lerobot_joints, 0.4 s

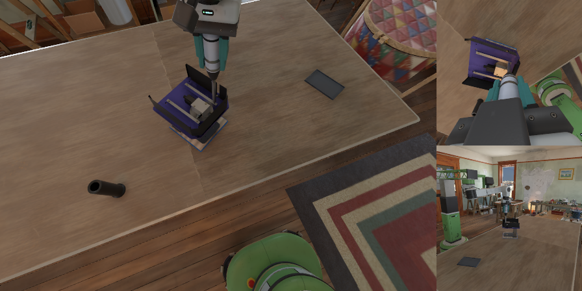R joints 42 92 -82 121 97 -96 109, 788 81 296, -1 0 -100, -50 -87 0, 36. Torso joints 422. Base. Head -20 68. Camera 495 176 557, 34 -13 -93, -34 -94 0
{"j1.pos": 42.2, "j2.pos": 92.2, "j3.pos": -81.6, "j4.pos": 120.9, "j5.pos": 96.8, "j6.pos": -96.1, "j7.pos": 109.2, "grip.pos": 38, "t1.pos": 421.6, "forward.pos": 0.0, "left.pos": 0.0, "turn_left.pos": 0.0, "pan.pos": -20.1, "tilt.pos": 68.5}

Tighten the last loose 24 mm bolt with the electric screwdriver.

{"j1.pos": 42.5, "j2.pos": 92.2, "j3.pos": -81.5, "j4.pos": 121.8, "j5.pos": 96.6, "j6.pos": -96.0, "j7.pos": 109.7, "grip.pos": 0, "t1.pos": 421.6, "forward.pos": 0.0, "left.pos": 0.1, "turn_left.pos": 0.0, "pan.pos": -20.2, "tilt.pos": 68.4}
